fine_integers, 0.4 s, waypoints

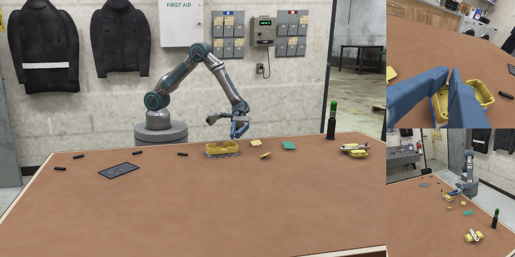R 310 549 92, 95 9 -31, 10 -99 3, 6. Base. Camera 1705 894 550, -89 -35 -28, -36 93 -2
30960,54916,9238,-25113,-1562,-18223,590,0,0,0

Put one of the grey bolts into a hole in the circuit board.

21652,66203,9134,-23413,-4844,-17354,18,1,-3,0
